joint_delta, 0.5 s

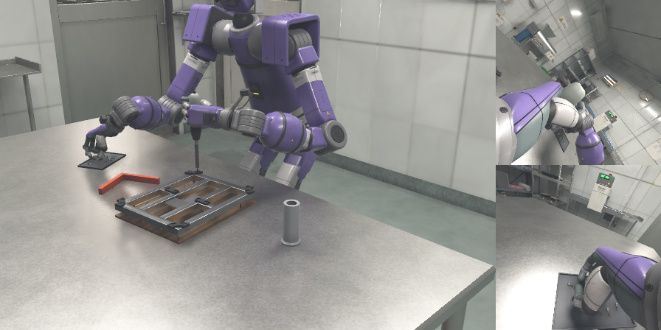R joints 53 16 -23 95 -21 -106 102, 556 -266 15, 28 -3 -96, 8 -100 5, 2, tips 18 34 106, 19 59 108, 7 43 74, -10 40 66. L joints 28 32 -2 122 109 -49 28, 416 70 240, -22 -97 6, -98 22 -3, 0, tips 35 -64 103, 20 -38 67, 5 -37 66, -9 -34 61. Torso joints 384. Base. Camera 1412 1287 636, -67 -65 -35, -69 72 -1

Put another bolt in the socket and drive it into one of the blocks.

R510491499460498526508501t500500500i500500500m500500500r500500500 L503501499496499499498500t499498499i502491490m500490493r500491490
